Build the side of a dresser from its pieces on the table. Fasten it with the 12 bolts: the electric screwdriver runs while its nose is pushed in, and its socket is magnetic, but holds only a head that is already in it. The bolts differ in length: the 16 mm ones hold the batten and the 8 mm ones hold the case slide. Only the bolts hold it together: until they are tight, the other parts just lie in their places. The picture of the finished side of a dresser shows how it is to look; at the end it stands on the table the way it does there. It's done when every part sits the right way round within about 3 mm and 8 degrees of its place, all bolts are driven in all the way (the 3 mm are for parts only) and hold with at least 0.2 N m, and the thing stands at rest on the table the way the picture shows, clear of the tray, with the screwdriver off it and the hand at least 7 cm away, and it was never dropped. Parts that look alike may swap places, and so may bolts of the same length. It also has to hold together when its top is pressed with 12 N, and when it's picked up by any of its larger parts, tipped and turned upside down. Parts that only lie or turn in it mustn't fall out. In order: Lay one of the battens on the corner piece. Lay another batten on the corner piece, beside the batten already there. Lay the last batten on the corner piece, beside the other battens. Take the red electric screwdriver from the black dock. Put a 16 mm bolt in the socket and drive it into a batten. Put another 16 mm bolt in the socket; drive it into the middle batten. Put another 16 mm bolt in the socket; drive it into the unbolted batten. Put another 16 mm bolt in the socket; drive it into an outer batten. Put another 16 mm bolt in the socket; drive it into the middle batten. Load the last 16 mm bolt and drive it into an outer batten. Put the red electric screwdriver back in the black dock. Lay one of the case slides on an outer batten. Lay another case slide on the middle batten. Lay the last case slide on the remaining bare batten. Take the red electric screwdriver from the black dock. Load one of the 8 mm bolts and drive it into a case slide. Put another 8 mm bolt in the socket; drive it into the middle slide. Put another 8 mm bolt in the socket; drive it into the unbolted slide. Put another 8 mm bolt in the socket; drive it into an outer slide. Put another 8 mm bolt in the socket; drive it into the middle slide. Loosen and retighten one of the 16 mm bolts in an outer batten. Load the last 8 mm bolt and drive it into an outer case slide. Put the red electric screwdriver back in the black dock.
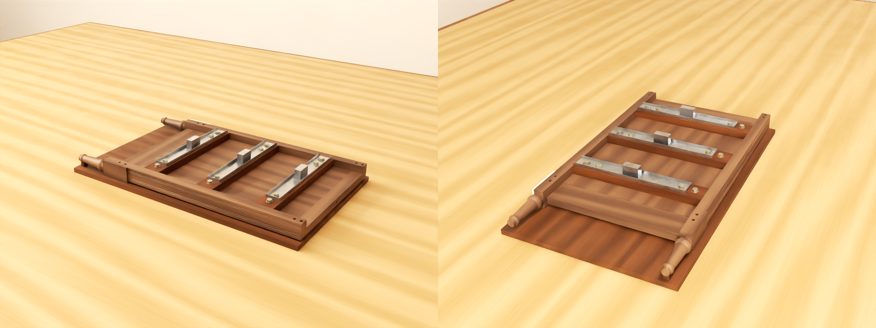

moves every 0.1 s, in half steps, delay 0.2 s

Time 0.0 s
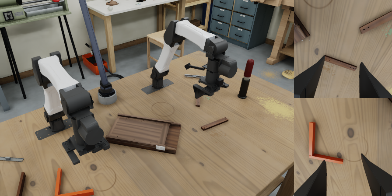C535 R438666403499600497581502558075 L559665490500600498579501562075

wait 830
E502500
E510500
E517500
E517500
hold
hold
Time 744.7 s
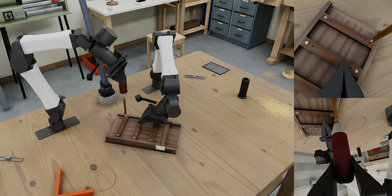C535 R471639480571570508488500599035 L484686467442581494490500600000

hold
hold
hold
hold
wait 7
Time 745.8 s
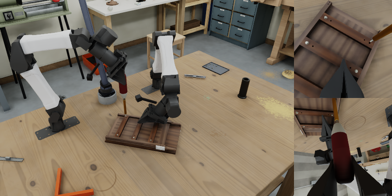C535 R471639480571570508488500599035 L484686467442581494490500600000

hold
hold
hold
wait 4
R517488503
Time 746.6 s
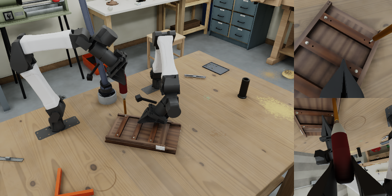C535 R471639480571570508488500599035 L484686467442581494490500600000

R516492504
R516492504
R516492504
R517490503
hold
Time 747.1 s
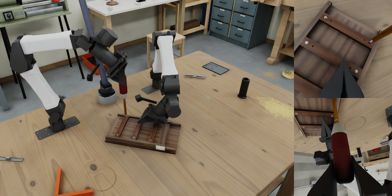C535 R471640480571570508488500599035 L484686467442581494490500600000

R517488500
R517490500
hold
hold
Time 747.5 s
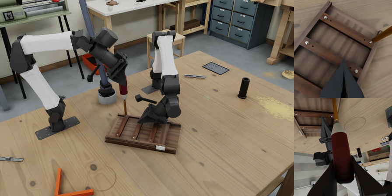C535 R471641481571570508488500599035 L484686467442581494490500600000

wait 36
R516486501
R517488500
R517492500
R517492500
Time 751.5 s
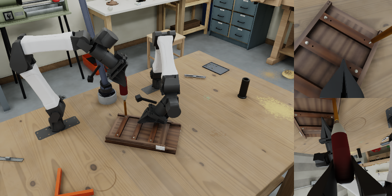C535 R471642481571570508488500599035 L484686467442581494490500600000

hold
R516488501
R516488501
R514488500
